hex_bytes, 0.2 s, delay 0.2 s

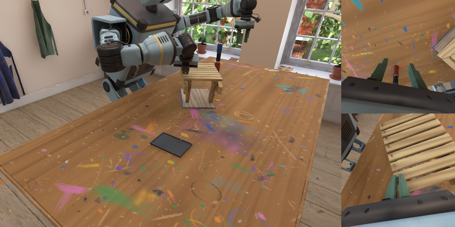R 83 367 1057, 7 78 62, 99 0 -11, 6. L 453 282 1410, 0 100 -1, -91 0 -42, 52. Base. Camera 563, 1 50 86, 100 -2 0

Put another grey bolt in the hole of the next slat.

7EC7F7819800800800FFF800800800800800800870800800800
